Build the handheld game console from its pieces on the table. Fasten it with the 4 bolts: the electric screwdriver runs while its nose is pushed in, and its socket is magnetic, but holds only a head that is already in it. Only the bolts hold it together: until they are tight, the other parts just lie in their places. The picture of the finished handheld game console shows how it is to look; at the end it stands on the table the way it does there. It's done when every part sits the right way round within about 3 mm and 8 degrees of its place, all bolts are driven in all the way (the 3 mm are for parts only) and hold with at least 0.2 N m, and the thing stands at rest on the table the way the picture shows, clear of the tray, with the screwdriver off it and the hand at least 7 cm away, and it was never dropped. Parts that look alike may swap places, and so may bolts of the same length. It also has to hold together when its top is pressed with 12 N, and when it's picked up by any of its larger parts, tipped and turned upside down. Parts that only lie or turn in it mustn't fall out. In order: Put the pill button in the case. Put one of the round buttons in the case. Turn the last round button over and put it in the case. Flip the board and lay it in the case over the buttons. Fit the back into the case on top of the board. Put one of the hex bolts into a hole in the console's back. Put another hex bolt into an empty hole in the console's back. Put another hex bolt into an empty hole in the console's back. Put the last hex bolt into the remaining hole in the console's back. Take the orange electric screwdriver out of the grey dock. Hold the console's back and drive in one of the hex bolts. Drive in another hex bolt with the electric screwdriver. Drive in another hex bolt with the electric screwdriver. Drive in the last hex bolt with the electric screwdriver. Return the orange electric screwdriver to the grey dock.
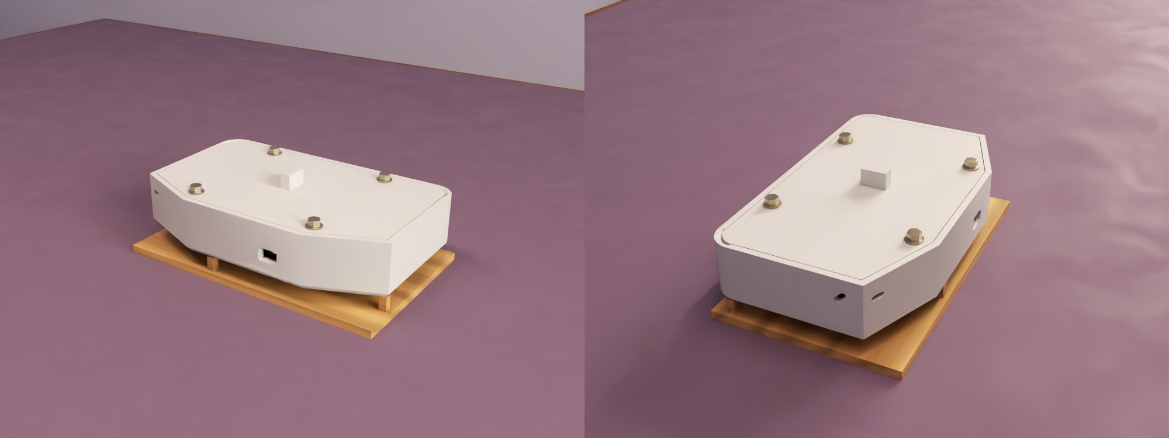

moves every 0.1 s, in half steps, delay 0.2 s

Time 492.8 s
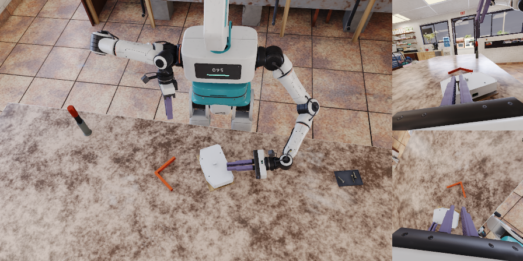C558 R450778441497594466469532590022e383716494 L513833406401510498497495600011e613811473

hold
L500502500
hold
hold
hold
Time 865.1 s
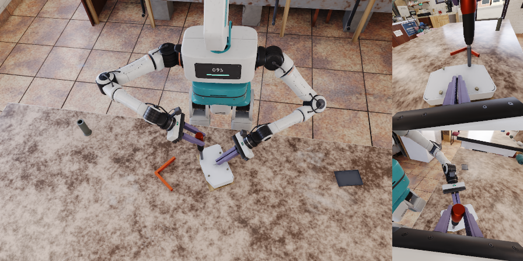C558 R488796421572569496494500400034e382754472 L502840415420552471466500594004e620805474

R499512498
hold
hold
hold
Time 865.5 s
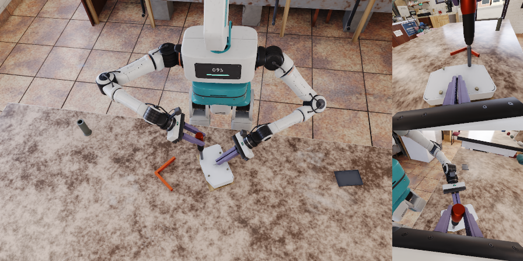C558 R488796421572569496494500400034e382754472 L502840415420552471466500594004e620805474

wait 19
R500492500
R500464500
R502460499
R500474500
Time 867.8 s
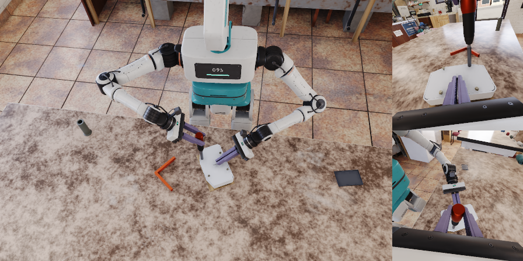C558 R488794421572569496495500400034e382753472 L502840415420552471466500594004e620805474

R500494500
hold
hold
hold
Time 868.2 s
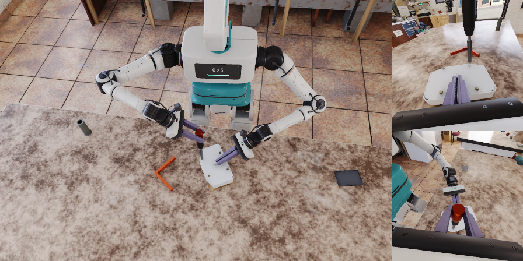C558 R488789421572569496494500400034e382752472 L502840415420552471466500594004e620805474

hold
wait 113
R501496493
R506492484
R514488465e520488473
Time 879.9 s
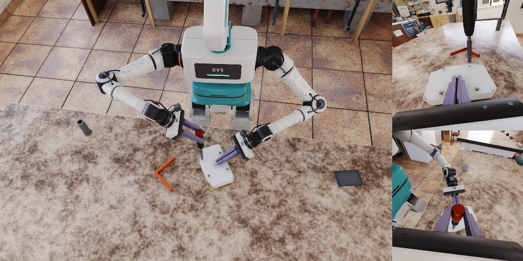C558 R488790421572569496494500400034e382752471 L502840415420552471466500594004e620805474

R521488442
R525492426
R528500423
R526510433
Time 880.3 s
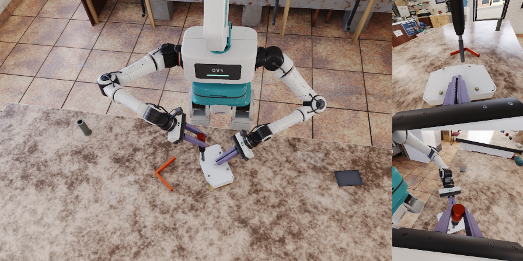C558 R492787411572569497495501400034e389751463 L502840415420552471466500594004e620805474

R517514452
R507514472
R501510488
hold
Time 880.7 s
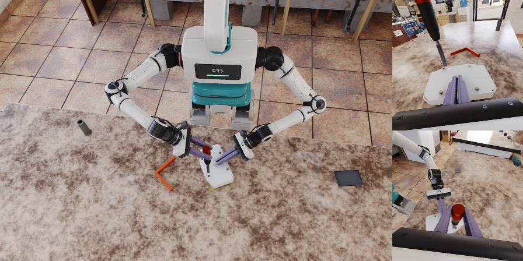C558 R497790398572569497495501400034e397752455 L502840415420552471466500594004e620805474

R500500500
hold
hold
hold
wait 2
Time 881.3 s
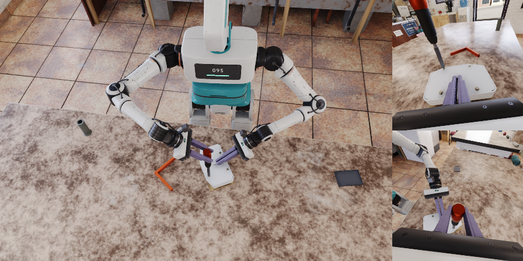C558 R497791398572569496494500400034e397752455 L502840415420552471466500594004e620805474

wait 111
R499500498
R496502497
R496504497
R497504499
